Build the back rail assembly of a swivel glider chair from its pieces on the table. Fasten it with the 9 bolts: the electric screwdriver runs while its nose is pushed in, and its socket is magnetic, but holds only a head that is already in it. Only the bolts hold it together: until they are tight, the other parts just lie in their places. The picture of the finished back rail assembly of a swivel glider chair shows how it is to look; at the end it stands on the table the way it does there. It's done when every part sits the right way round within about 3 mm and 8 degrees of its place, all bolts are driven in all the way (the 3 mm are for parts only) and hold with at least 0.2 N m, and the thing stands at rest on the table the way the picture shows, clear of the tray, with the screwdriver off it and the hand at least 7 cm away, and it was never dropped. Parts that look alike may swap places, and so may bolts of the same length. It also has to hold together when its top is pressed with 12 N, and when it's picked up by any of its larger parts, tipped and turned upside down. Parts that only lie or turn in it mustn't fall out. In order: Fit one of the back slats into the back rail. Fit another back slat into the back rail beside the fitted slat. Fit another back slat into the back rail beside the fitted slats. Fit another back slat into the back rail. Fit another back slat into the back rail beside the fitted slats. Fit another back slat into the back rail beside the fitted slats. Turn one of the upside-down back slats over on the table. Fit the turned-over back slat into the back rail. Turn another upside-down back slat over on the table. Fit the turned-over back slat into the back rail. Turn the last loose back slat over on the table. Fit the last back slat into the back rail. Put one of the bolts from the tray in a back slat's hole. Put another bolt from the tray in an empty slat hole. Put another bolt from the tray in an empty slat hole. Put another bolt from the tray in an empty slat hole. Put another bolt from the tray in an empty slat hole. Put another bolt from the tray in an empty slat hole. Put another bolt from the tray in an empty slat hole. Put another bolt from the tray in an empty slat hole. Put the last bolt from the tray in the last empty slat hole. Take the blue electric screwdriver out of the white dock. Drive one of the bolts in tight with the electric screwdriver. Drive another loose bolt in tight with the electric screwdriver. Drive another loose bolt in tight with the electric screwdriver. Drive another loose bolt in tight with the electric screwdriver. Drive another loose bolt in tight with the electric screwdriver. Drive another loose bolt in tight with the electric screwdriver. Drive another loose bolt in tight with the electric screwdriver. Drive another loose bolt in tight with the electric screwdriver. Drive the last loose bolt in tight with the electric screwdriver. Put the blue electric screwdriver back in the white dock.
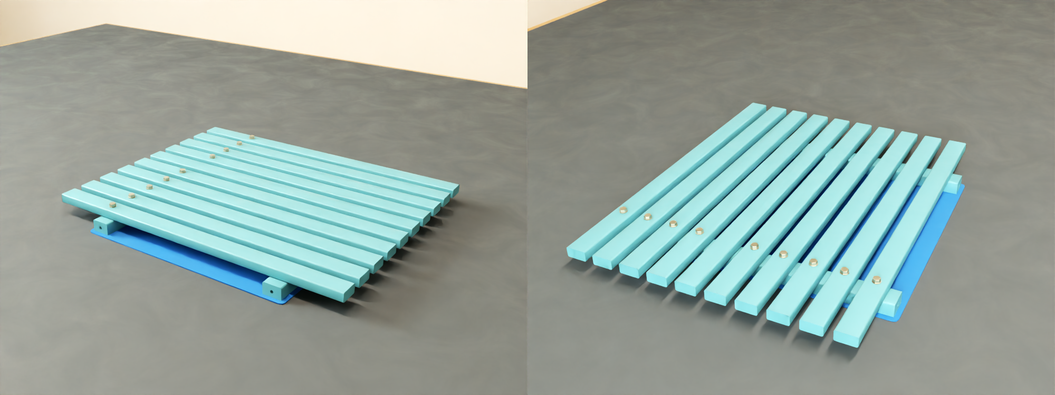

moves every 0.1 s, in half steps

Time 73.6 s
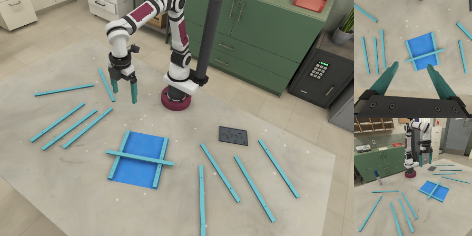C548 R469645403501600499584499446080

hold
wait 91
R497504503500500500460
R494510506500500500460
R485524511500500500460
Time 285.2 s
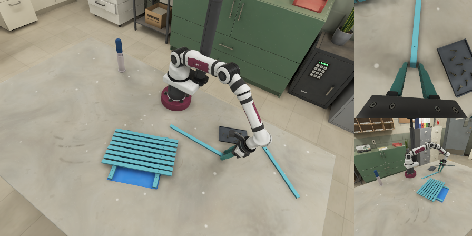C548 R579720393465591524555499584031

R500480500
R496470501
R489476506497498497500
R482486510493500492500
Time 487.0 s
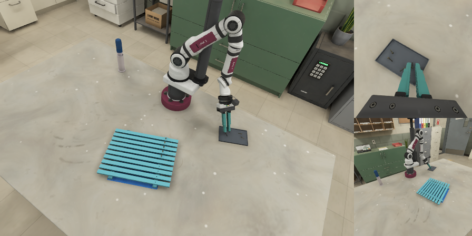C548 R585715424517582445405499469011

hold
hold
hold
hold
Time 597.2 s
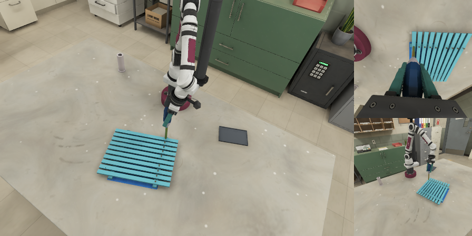C548 R507684408475597504478499402034

hold
hold
R500500500500492500500
R499500498500476500500
R499500496500466500500
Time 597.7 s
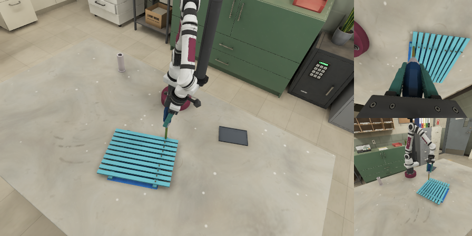C548 R507684408475597501490499401034

R501500497500462500500
R501498497500460500500
R501498497502462499500
hold
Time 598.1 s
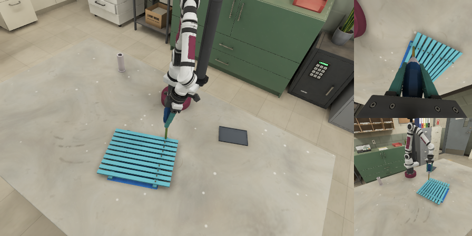C548 R507684407475597495517499402034

R500500500499510498500
R501500502499532498500
R501498504500538500500
R501498504500538500500
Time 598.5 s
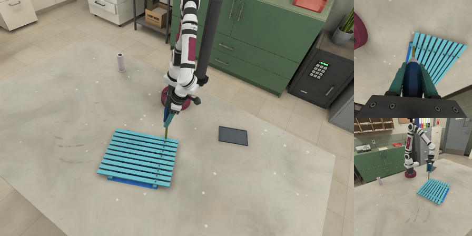C548 R507685408475597500495499400034

R501498502500538500500
R501498502500540500500
R501498502500538500500
R501500502500538500500
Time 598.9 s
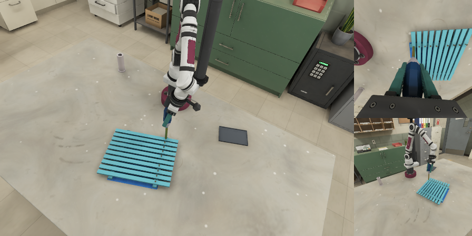C548 R507685408477597508467499406034

R501500502498538501500
R501498502498538501500
R501498502500538500500
hold
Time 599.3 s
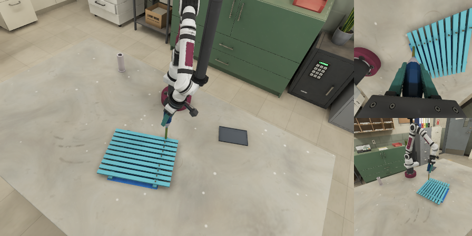C548 R507685409479597514442499419034

R499498498500490500500
R499498498500468500500
R501498497500462500500
R499498498500460500500
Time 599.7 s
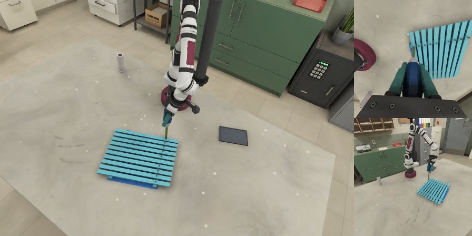C548 R507685408477597509461499408034

R499498498500460500500
R500498500500470500500
hold
hold
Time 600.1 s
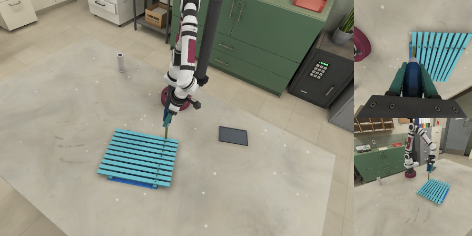C548 R507685408476597505478499403034

hold
hold
hold
hold
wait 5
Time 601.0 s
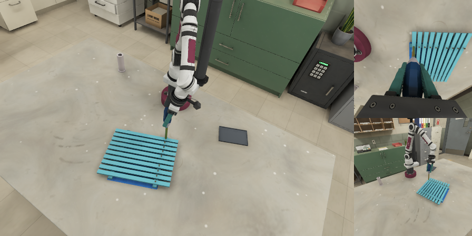C548 R507685408476597505478499403034

hold
hold
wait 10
R499498498
hold
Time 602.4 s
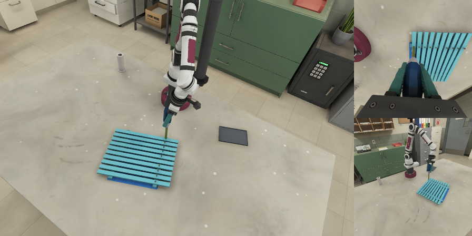C548 R507685408476597505478499403034

R500500500
R501500502
R501500504
R501500504
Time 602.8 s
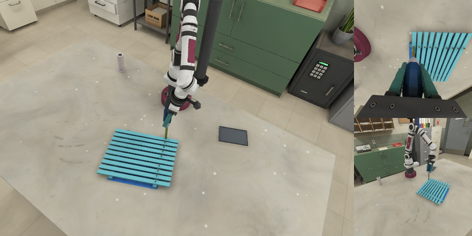C548 R507685408476597504478499403034

R501502502
R500502500
R501504497
R500506500
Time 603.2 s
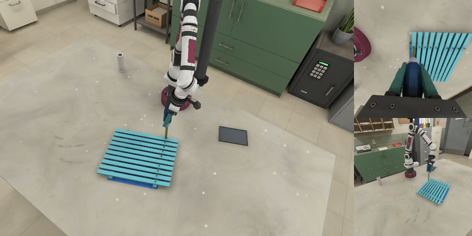C548 R507685408475597505478499403034

R500506500
R500506500
hold
hold
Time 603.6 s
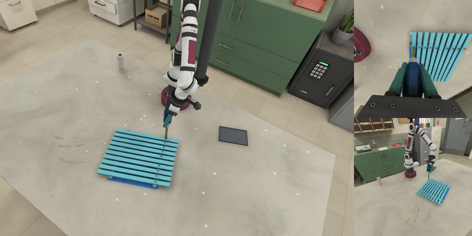C548 R507685408475597505478499403034

hold
hold
hold
hold
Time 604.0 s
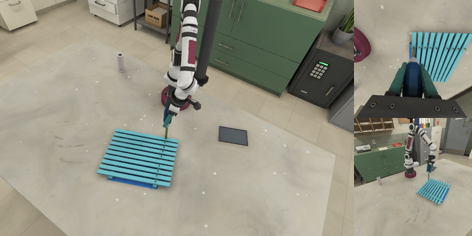C548 R507686408475597505478499403034

hold
hold
hold
hold
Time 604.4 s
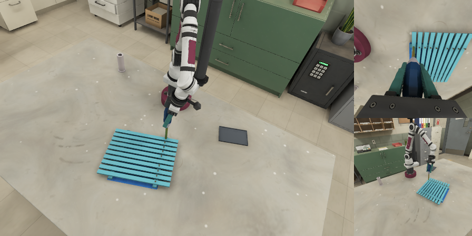C548 R507686408475597505478499403034

hold
hold
hold
hold
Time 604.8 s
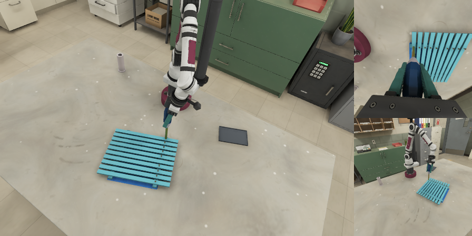C548 R507686408475597505478499403034

hold
hold
hold
hold
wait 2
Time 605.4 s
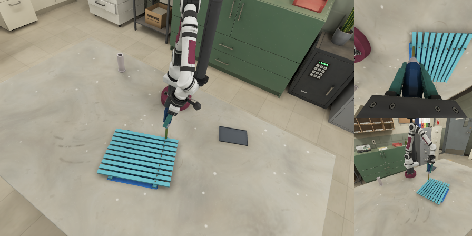C548 R507686408475597505478499403034

hold
hold
hold
hold
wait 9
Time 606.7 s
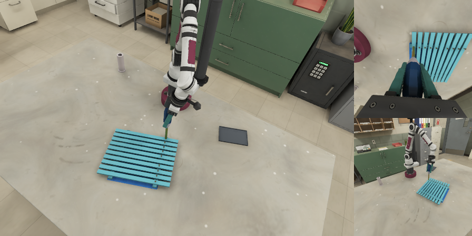C548 R507686408475597505478499403034

hold
hold
R500504500
R500508500
hold
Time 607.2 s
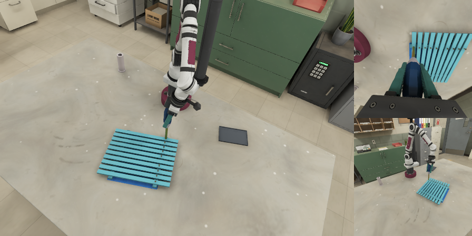C548 R507686408475597505478499403034

hold
hold
hold
R498506501
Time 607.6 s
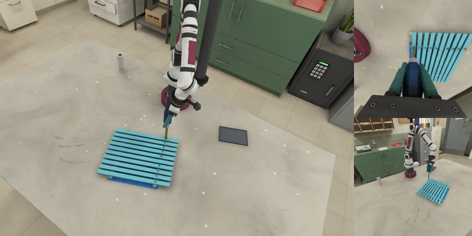C548 R507686408475597505478499403034

hold
hold
R500506500
hold
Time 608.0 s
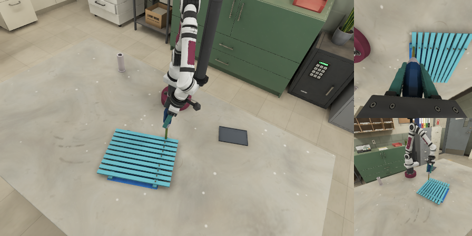C548 R507686408476597505478499403034

hold
hold
hold
R500506500
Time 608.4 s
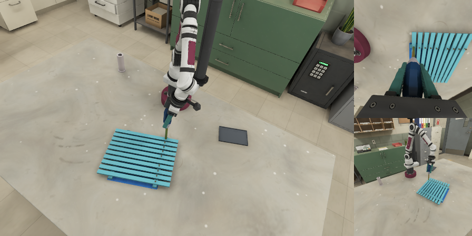C548 R507687408476597505478499403034

hold
hold
hold
hold
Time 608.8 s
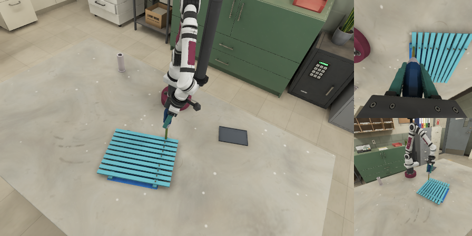C548 R507687408475597505478499403034

hold
R500506500
hold
hold
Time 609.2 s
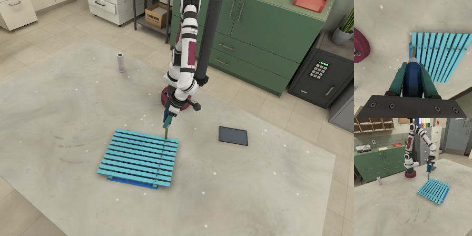C548 R507687408475597505478499403034

hold
hold
hold
hold
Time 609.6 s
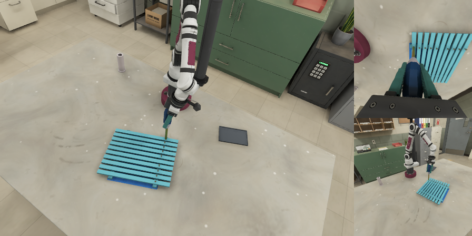C548 R507687408475597505478499403034

R500506500
hold
R500506500
hold
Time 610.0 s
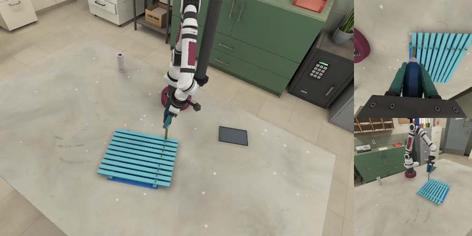C548 R507687408475597505478499403034

hold
hold
hold
hold
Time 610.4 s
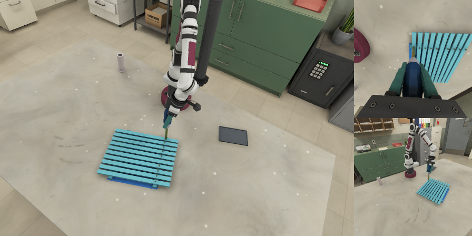C548 R507687408475597505478499403034

hold
hold
hold
hold
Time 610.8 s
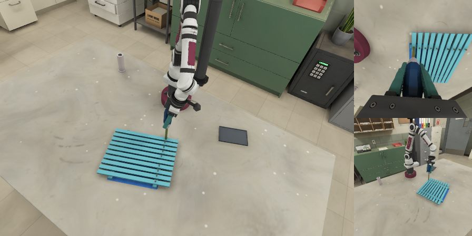C548 R507687408475597505478499403034

hold
hold
hold
hold
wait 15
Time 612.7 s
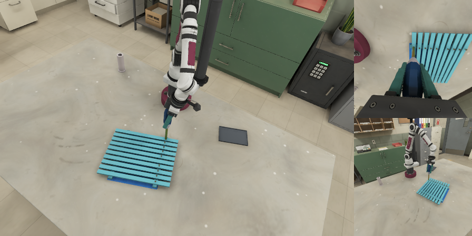C548 R507687408475597505478499403034

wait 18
R498502501
R498492501
R500484500
R499480496
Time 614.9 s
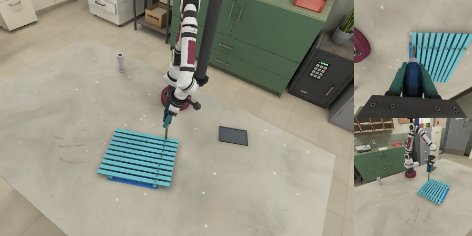C548 R507686408476597505478499403034

R499478490
R495488478
R495496472
R497498476
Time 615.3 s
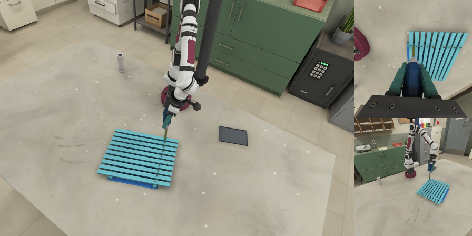C548 R506683404476597505478499403034

R497498484
R498500492
hold
R500502500
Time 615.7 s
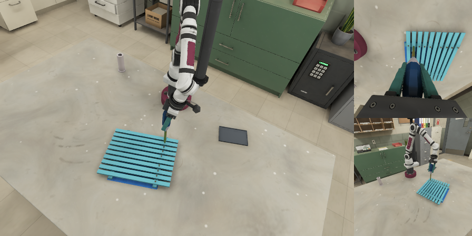C548 R506683402476597505478499403034

R502504499
R500504500
R500504500
hold
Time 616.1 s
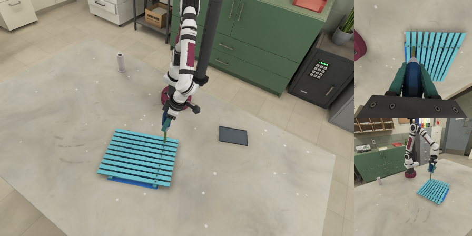C548 R506684402476597505478499403034

R501502502
hold
hold
R500502500
hold
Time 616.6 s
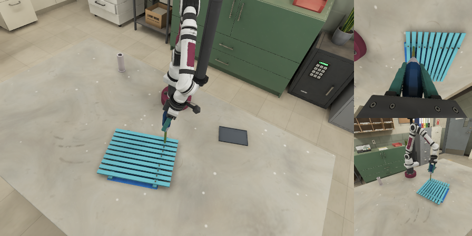C548 R506684402476597504478499403034

hold
hold
hold
hold
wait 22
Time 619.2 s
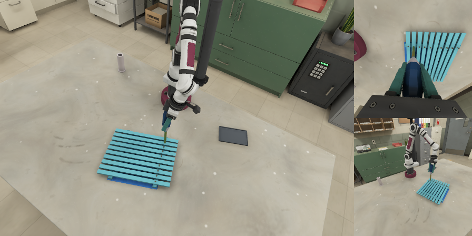C548 R506684402476597504478499403034

R500502500500494500500
R500502500500480500500
R499500498502468499500
R499500498502462499500
